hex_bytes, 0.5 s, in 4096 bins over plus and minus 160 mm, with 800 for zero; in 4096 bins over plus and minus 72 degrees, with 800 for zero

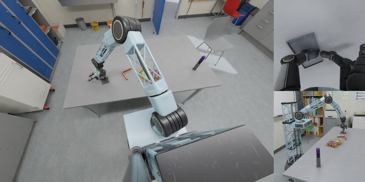R -407 862 625, -22 97 -2, -97 -23 -8, 5, tips 0 -15 157, 30 124 157, 0 13 160, -30 124 157. Base. Camera 875, 0 88 48, 100 0 0

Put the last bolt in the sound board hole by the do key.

7FE7EA83D800800800F6B800800800800800800800800800800800800800800800
